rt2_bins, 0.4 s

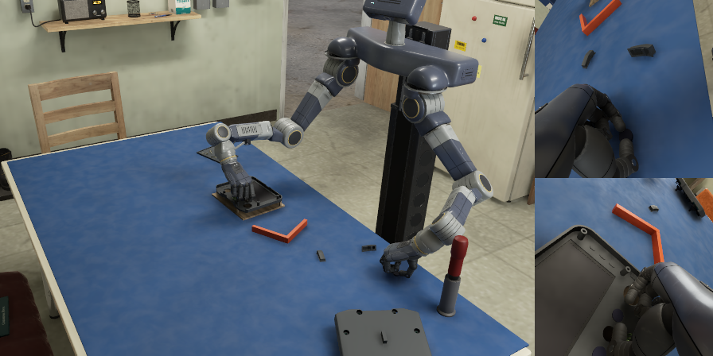R 558 -89 788, 0 0 -100, -17 99 0, 16, tips 17 25 107, 17 68 108, 6 44 74, -10 41 64, -21 39 59. L 360 462 761, 1 -1 -100, -49 87 -2, 3, tips 18 -33 107, 18 -59 108, 6 -43 68, -10 -41 60, -22 -40 54. Base. Camera 1356 1382 1728, -46 -76 -45, -86 51 2

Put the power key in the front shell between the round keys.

0 131 126 146 127 127 128 214 128 128 128 128 128 128 128 128 128 128 127 128 128 128 128 134 111 146 128 126 125 253 128 128 128 128 128 128 128 128 128 128 128 128 128 128 128 128 128 128
